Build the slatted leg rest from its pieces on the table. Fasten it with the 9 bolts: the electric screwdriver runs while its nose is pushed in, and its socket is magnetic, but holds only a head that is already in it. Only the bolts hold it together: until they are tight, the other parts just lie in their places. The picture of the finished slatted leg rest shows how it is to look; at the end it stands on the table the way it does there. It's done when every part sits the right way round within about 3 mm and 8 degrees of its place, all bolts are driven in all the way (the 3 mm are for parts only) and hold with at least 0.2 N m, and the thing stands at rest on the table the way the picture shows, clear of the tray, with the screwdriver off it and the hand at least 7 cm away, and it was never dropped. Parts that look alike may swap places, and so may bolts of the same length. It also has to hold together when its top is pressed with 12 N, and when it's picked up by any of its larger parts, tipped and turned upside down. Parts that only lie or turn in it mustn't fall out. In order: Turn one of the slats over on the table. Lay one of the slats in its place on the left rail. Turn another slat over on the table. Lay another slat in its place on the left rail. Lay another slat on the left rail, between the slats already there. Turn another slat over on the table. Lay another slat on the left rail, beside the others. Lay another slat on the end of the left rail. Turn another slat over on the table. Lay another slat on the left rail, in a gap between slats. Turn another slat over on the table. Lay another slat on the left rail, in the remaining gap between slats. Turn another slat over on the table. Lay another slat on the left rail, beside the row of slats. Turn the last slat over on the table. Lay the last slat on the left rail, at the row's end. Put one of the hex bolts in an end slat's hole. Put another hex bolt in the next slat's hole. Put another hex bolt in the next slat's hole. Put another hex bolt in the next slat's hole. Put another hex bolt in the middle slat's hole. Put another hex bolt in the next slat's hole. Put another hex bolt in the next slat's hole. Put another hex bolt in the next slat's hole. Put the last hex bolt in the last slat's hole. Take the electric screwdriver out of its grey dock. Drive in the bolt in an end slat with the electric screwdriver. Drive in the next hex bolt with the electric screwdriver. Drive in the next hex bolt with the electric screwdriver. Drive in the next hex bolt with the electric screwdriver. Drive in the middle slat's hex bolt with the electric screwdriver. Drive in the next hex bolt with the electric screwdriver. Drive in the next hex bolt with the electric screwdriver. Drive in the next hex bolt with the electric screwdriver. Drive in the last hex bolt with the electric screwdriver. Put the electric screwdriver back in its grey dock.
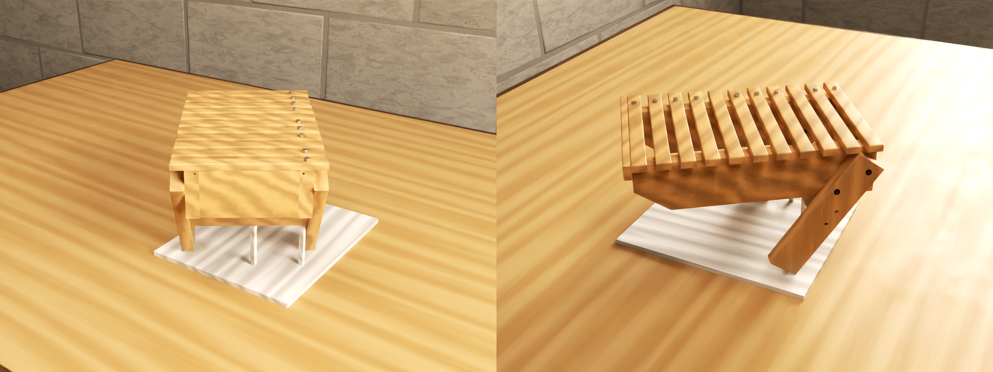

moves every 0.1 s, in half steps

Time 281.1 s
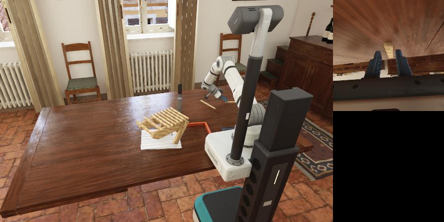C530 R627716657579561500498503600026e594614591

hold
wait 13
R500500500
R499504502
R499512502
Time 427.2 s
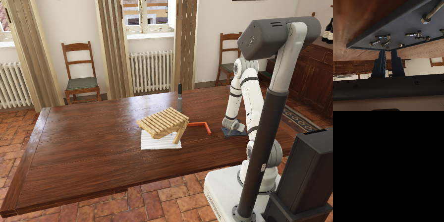C530 R626717560556557560426503567010e595592504

R501508498
R500508500
R500506500
R500504500
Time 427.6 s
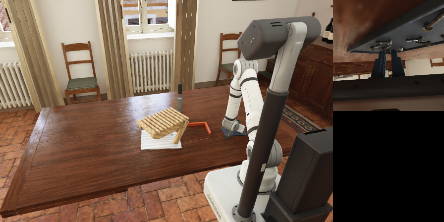C530 R626719560556557560426503567010e595593505

R500504500
R500504500
R500500500
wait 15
R501500498500500500490
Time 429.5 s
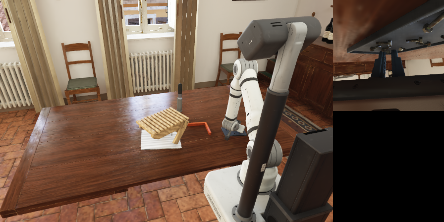C530 R626719560556557560426503567010e595593505

hold
R500500500
hold
hold
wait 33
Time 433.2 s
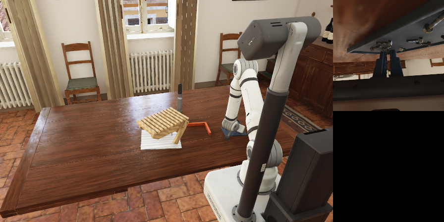C530 R626719560556557560426503567006e595593505

R500492500
R500478500
R490460500498504503500
R476446500496510507500
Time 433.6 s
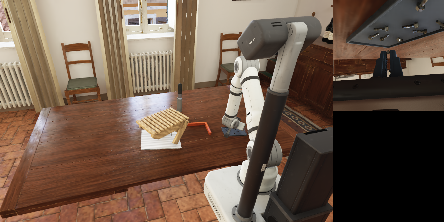C530 R625713560556559558427502568006e595589502

R462440503493514507500
R453444502490516508500
R451450505490516508500
R450454510491516510500
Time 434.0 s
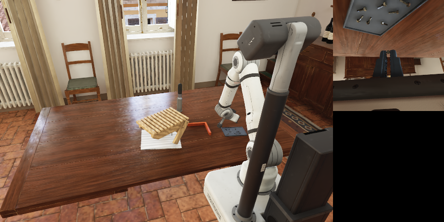C530 R615702560559565548435503576006e589580491

R450454510492516512500
R450450510492518512500
R448448509492518512500
R446446509491520513500
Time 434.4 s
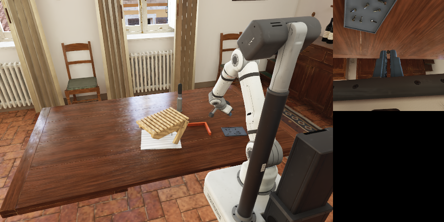C530 R604691562558573536445503584006e585575485

R438442506490522515500
R426442503489524517500
R415444501489526519500
R408448500490528522500
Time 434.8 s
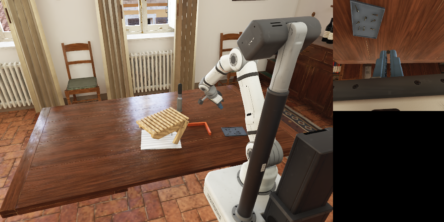C530 R587679563553582520460503592006e581573481

R408454496490530522500
R409462492492530523500
R409468489494530523500
R407470488494530523500
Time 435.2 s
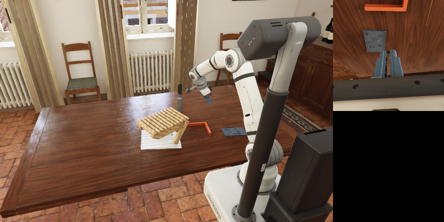C530 R567671561542591505480503598006e577574480

R404480485494530523500
R400490483496530524500
R400496480499530523500
R401498479500530524500
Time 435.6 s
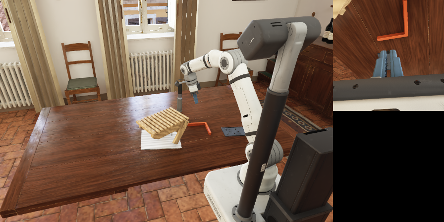C530 R545668557526597496501504600006e571576481

R404502478500530524500
R405506479502530523500
R404506478503530524500
R399506475505530525500
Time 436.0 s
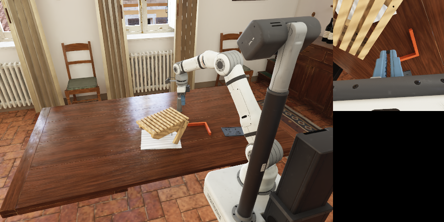C530 R524669552507600494522504598006e567578481

R401502472506530523500
R407500466507530522500
R408502462509528523500
R408504462510528524500
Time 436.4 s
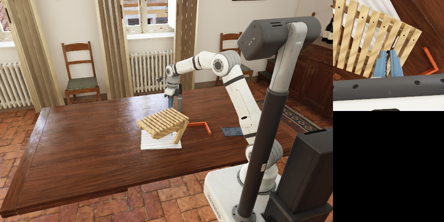C530 R503669545490600500541504591006e563576476

R407504459512530522500
R410504454513530521500
R412500448513528521500
R413498446514528519500
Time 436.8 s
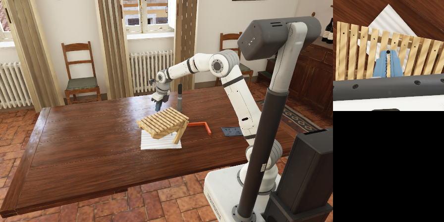C530 R484669535477596512559504581006e559574468

R415498447514528519500
R418498450515526517500
R427500455514524515500
R436500462511520512500
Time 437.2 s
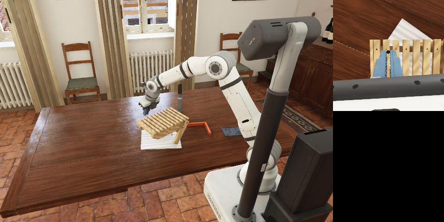C530 R467669525470591527573504569006e553573460

R455514474509514508500
R474530485506508506500
R487536494502504504500
R496528499502502501500
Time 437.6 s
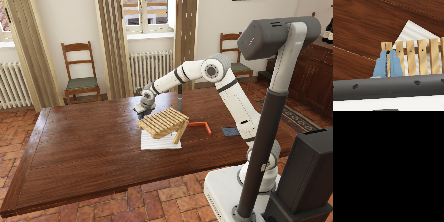C530 R462675523468589532576504565006e549575459

R500514500
hold
hold
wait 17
R502502501
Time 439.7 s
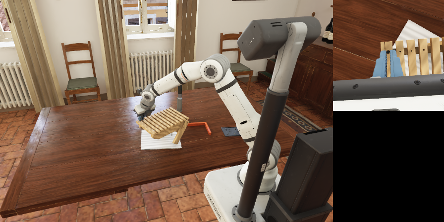C530 R462676523468589532576504564006e548576459

hold
R500502500
R500502500
R500502500
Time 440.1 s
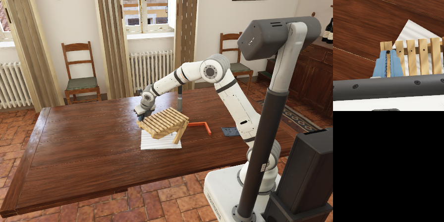C530 R462677523468589532576504564006e548576459

R502502501
R501504498
hold
R500502500
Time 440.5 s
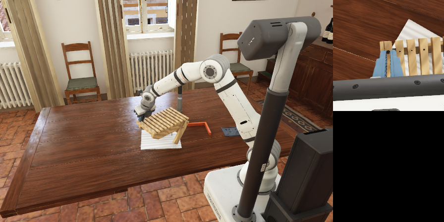C530 R462677523468589532576504564006e548576459

R500502500
hold
R500504500
hold
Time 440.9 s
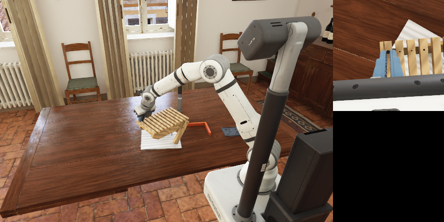C530 R462677523468589533576504564006e548576459

hold
hold
R500502500
hold
hold
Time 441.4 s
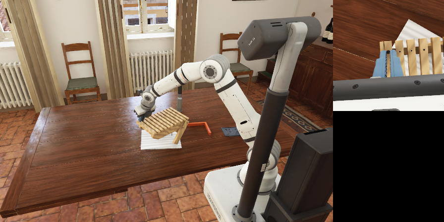C530 R462677523468589533576504564006e548576459

hold
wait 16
R501500498
R501498498
R500496500
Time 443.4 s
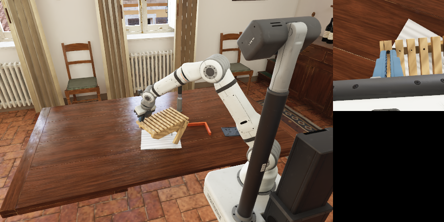C530 R462677522468589532576504564006e548576459

hold
R500496500
hold
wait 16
R502502501
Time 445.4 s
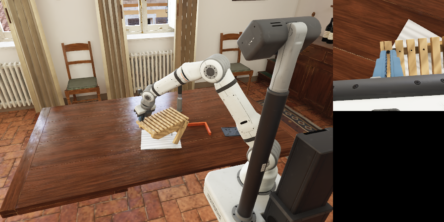C530 R462677523468589532576504564006e548576459

hold
R500502500
hold
R501502498
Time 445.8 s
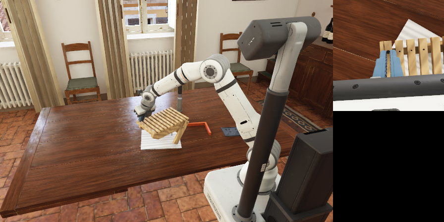C530 R462677523468589532576504564006e548576459

hold
R500502500
R500502500
R500502500
